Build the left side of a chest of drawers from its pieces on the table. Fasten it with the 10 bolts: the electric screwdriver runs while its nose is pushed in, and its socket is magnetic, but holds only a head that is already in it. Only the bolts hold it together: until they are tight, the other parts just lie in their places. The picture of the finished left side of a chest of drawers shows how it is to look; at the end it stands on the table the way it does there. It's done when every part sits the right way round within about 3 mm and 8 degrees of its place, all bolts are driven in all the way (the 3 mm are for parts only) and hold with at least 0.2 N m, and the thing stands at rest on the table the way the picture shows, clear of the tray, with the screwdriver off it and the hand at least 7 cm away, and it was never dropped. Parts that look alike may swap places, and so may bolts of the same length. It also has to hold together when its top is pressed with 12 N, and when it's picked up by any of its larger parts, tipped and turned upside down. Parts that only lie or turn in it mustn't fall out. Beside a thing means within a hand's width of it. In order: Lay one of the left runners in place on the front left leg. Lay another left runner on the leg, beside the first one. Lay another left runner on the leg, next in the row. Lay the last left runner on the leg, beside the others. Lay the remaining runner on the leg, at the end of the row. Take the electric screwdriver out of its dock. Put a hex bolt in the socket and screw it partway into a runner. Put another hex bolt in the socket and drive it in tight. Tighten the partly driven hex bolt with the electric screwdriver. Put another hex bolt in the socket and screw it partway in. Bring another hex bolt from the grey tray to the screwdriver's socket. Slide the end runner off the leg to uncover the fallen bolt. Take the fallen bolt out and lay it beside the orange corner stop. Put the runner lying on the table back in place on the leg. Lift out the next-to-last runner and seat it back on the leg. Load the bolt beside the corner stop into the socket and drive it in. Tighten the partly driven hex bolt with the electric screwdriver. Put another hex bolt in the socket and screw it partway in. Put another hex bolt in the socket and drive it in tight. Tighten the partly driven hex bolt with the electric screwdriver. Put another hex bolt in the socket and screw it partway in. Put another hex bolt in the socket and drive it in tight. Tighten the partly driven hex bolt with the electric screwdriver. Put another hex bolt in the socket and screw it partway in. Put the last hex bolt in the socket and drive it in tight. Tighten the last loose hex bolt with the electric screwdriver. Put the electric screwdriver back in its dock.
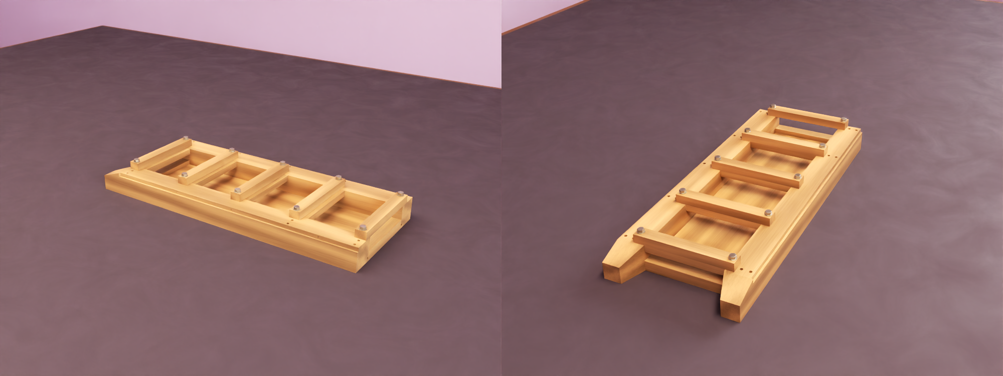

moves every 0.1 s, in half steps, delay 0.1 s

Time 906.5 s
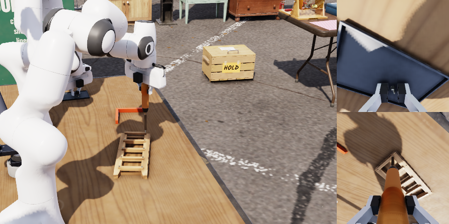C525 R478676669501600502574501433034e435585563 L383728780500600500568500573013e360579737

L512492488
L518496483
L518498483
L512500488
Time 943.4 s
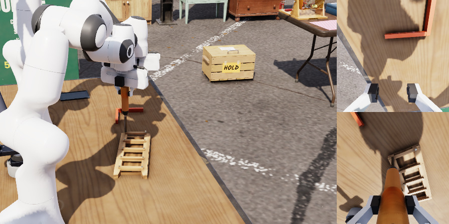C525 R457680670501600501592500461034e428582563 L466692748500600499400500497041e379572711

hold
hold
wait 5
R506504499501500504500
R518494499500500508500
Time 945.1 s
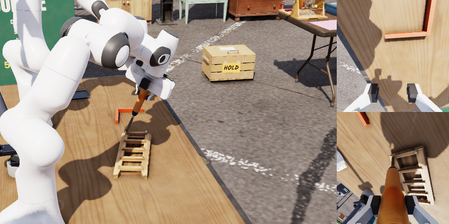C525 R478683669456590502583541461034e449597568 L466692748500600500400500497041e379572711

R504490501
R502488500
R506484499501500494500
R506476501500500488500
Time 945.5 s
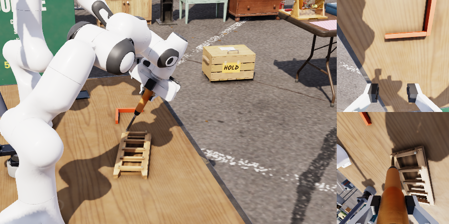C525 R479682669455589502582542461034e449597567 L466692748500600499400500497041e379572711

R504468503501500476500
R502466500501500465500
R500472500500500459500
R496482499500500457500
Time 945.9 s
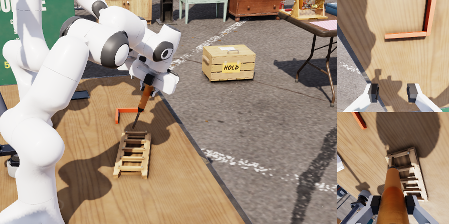C525 R480675670474596502589525461034e442590565 L466692748500600499400500497041e379572711

R494492499499500463500
R494498501499500471500
R496504501499500484500
R498504502502498492500
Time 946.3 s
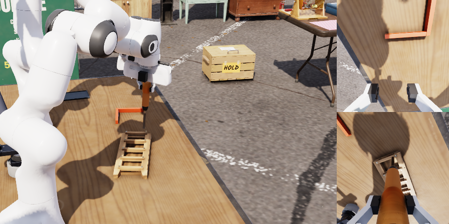C525 R479674670498600502592502461034e435585564 L466692748500600499400500497041e379572711

hold
R500500500500500500500
hold
hold
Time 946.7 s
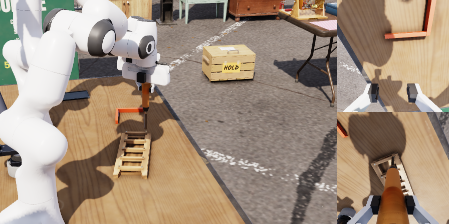C525 R479675670500600502592501461034e435585564 L466692748500600499400500497041e379572711

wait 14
R502500498
R505504497
R505508497
R502510498
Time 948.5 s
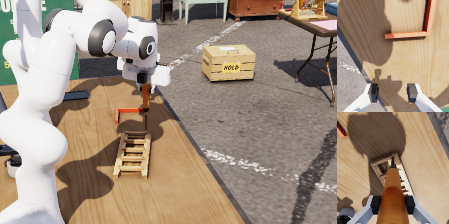C525 R480676669500600502592501461034e436586564 L466692748500600499400500497041e379572711

R500510500
R500510500
R500510500
R500510500
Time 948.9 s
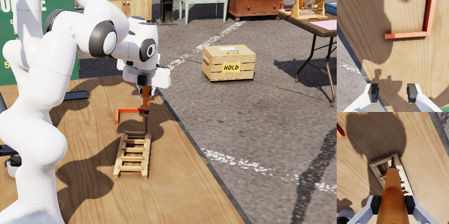C525 R480678669500600502592501461034e436586565 L466692748500600499400500497041e379572711

hold
hold
hold
R498508500
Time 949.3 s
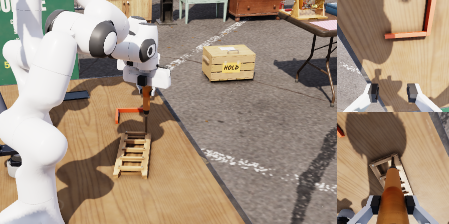C525 R480678669499600501592501461034e436586565 L466692748500600499400500497041e379572711

R498508498
hold
R500508498
R500510500
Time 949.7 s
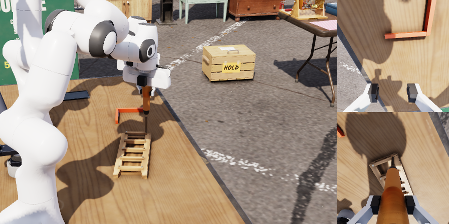C525 R480678669500600502592501461034e436586565 L466692748500600499400500497041e379572711

R500510500
R500510500
hold
hold
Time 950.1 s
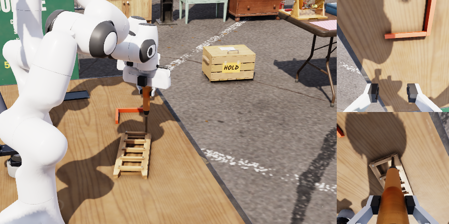C525 R480679669500600501592501461034e436586565 L466692748500600499400500497041e379572711

hold
R500510498
hold
hold
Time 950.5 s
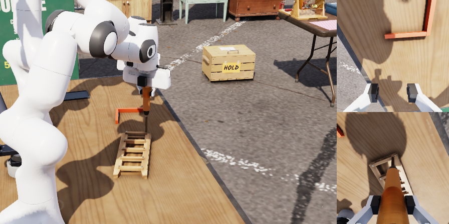C525 R480679669499600502592501461034e436586565 L466692748500600499400500497041e379572711

hold
hold
hold
hold
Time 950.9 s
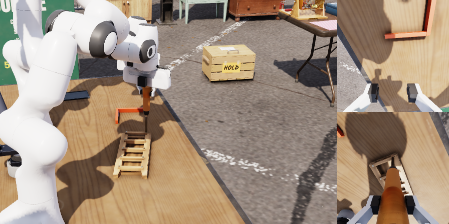C525 R480679669499600502592501461034e436586565 L466692748500600499400500497041e379572711

hold
R500510500
hold
hold
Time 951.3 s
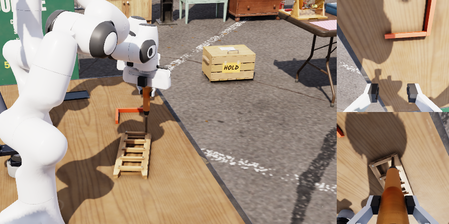C525 R480679669499600501592501461034e436587565 L466692748500600499400500497041e379572711

hold
hold
R500510498
hold
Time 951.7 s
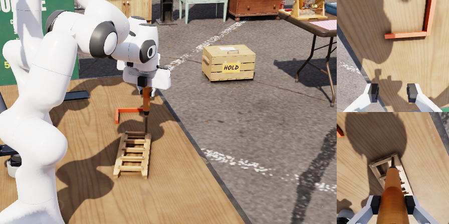C525 R480679669499600501592501461034e436587565 L466692748500600499400500497041e379572711

hold
hold
hold
hold
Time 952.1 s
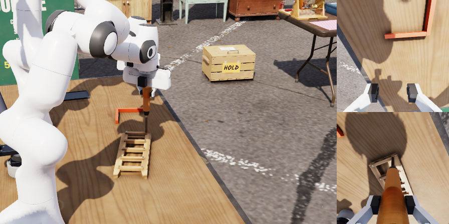C525 R480679669499600502592501461034e437587565 L466692748500600499400500497041e379572711

hold
R498510500
hold
hold
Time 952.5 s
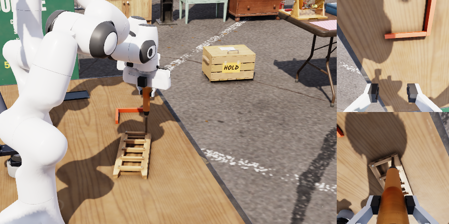C525 R480680669500600501593501462034e436587565 L466692748500600499400500497041e379572711

R500510498502502500500
hold
hold
hold
hold
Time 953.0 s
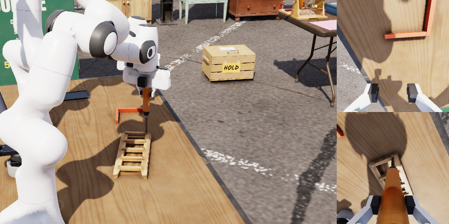C525 R480680669499600502592501461034e436586565 L466692748500600499400500497041e379572711

hold
hold
hold
hold
hold
R500512500
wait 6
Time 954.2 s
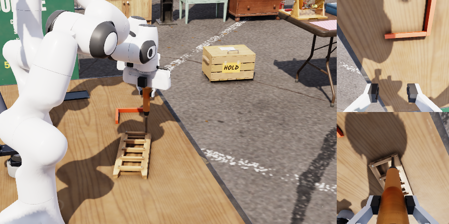C525 R480680669499600502592501461034e437587565 L466692748500600499400500497041e379572711

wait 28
R495504493505500497500
R490496486509500494500
R481494474516500489500
R471500460524500482500
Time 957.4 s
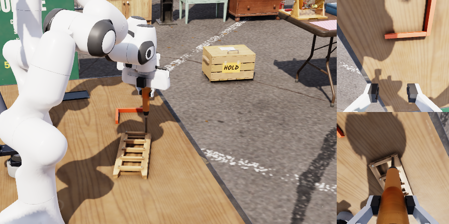C525 R478679667503600507592500461034e433582561 L466692748500600499400500497041e379572711

R465506450527500479500
R465510448524500480500
R468514453522500482500
R471516458522500480500
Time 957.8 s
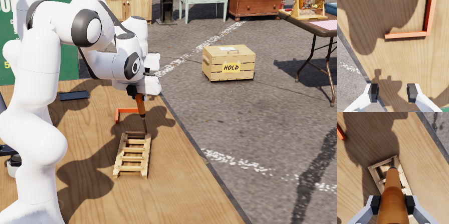C525 R471681657519594529592494460034e424574551 L466692748500600499400500497041e379572711

R477514469517500485500
R489504486509500494500
R496492499
R498484500
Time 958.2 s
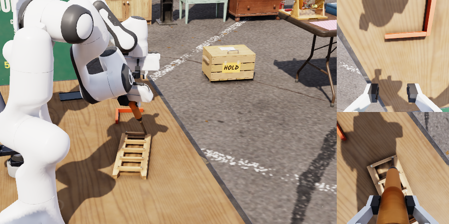C525 R467683652527588539591490459034e422573549 L466692748500600499400500497041e379572711

R498472491499506504500
R501458482498514510500
R503448472495524515500
R503444462492534523500
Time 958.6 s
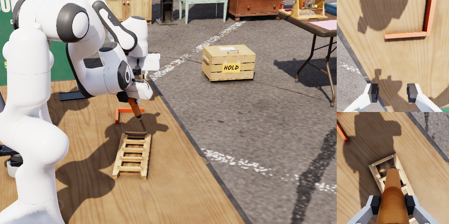C525 R467676649524590536588495453034e417570543 L466692748500600499400500497041e379572711

R504446456489544526500
R507460452486550528500
R509476451483552527500
R511486451481554527500
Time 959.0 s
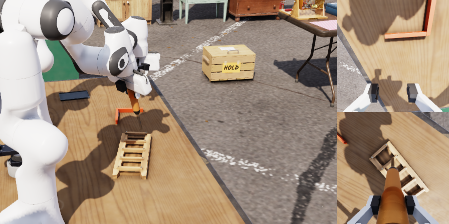C525 R468667639516596521568505427034e411568535 L466692748500600499400500497041e379572711

R511490455481552523500
R510496459482546519500
R508498467485536513500
R507498477488524510500
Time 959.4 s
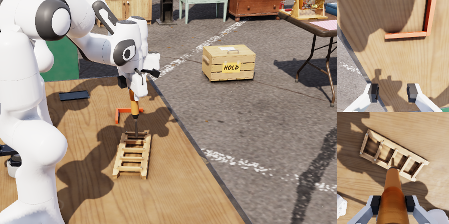C525 R470666630504600505537503407034e411567534 L466692748500600499400500497041e379572711

R505498487493514505500
hold
hold
hold
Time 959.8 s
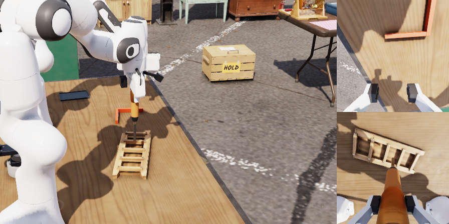C525 R471666628502600501528500404034e412568534 L466692748500600499400500497041e379572711

hold
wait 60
R505498493
R511496484
R525492468
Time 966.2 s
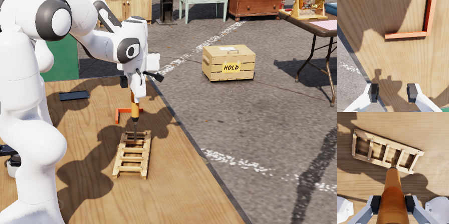C525 R472665626502600501528500404034e411567534 L466692748500600499400500497041e379572711

R536490450
R549488434
R558488424
R562488420
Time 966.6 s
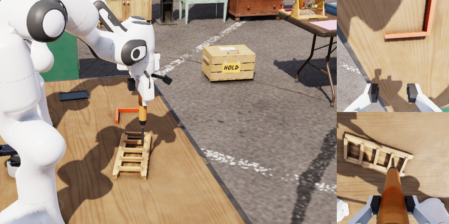C525 R482663613502600501529500404034e409567529 L466692748500600499400500497041e379572711

R568486421
R568486421
R567486417
R563484416500500498500
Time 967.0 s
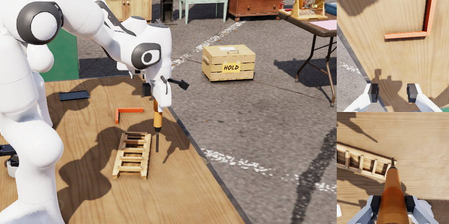C525 R496661596501600501529500404034e409566525 L466692748500600499400500497041e379572711

R561484418
R559486416
R558488411
R552486408
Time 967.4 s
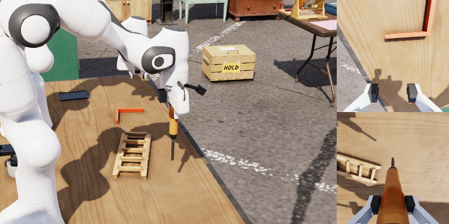C525 R509658577502600501529501404034e410566522 L466692748500600499400500497041e379572711

R548486408
R541486404
R529488402
R522488398
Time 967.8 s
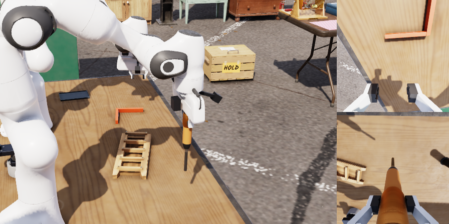C525 R518656557502600501529501404034e409566519 L466692748500600499400500497041e379572711

R520490396
R516488395
R510488396e490502476
R506486395
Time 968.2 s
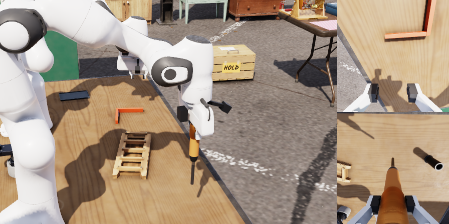C525 R522653534502600501529501404034e407566515 L466692748500600499400500497041e379572711

R504490395
R502488393
R502488393
R504486395
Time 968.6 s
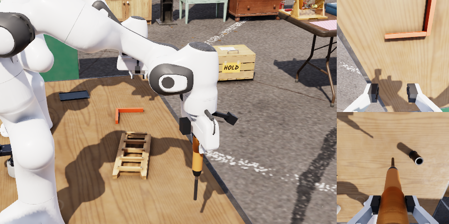C525 R522651511503600501529501404034e406567512 L466692748500600499400500497041e379572711

R507488400
R507500412
R508514426
R508534447
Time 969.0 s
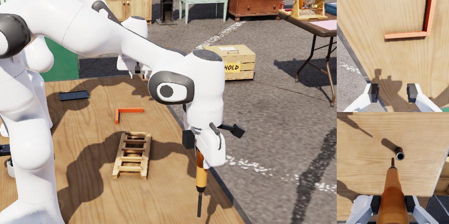C525 R524652492502600501529501404034e409567511 L466692748500600499400500497041e379572711

R506552467
R503566486
R501574496
R500576502500502498500
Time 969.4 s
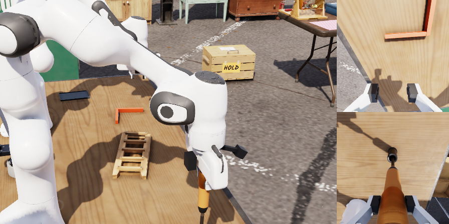C525 R525665487502600501529500404034e416567513 L466692748500600499400500497041e379572711

R499576504
R499566504
R499554504
R502538502
